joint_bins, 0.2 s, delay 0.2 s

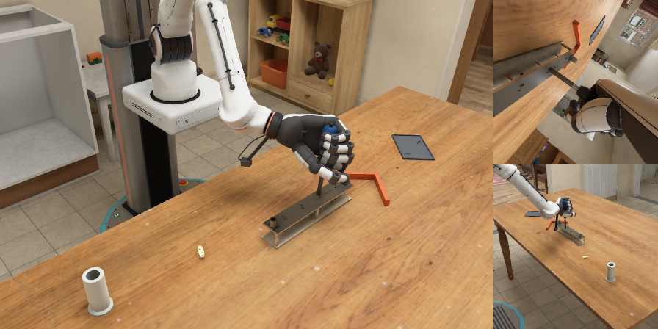R joints 17 32 110 -45 -62 -42, 803 -54 162, 97 -15 -18, 12 98 -17, 0, tips 49 92 145, 29 59 91, 8 55 93, -14 51 85, -31 49 81. Torso joints 448. Base. Camera 1228 -779 717, -60 58 -55, 69 73 1

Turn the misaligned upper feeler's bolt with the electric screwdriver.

129 129 126 125 126 131 0 128 128 128 128 128 128 128 128 128 128 128 128 128 128 128 128 128 128 128
